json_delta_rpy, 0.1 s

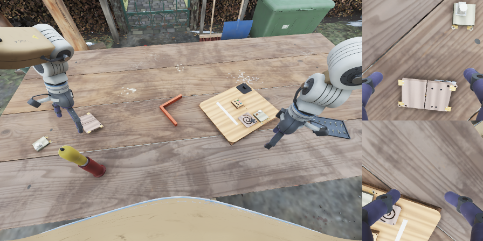R 335 -324 116, 0 0 -100, -77 64 0, 61, tips 0 -39 146, 0 39 147. L 413 440 96, -29 22 -93, 55 84 3, 113, tips 0 66 146, 0 -64 146. Base. Head 0 57. Camera 92 0 605, 54 0 -84, 0 -100 0

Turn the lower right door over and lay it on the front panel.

{"right": {"position": {"x": 0.0, "y": -0.4, "z": -0.1}}, "left": {"position": {"x": 0.2, "y": -0.6, "z": 0.2}}, "base": {"forward": -0.2, "left": 1.7, "turn_left": -0.6}}
